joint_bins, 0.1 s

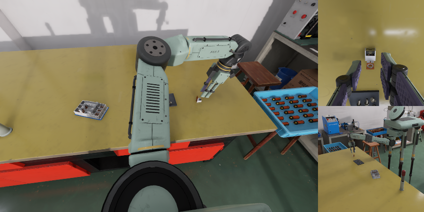R joints -2 108 101 81 -107 -98 -166, 685 -304 73, 0 26 -97, -100 1 0, 31. Torso joints 578. Base. Camera 232 -8 542, 63 -7 -77, -11 -99 0

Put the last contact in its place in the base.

128 127 129 129 129 129 127 66 128 128 128 128
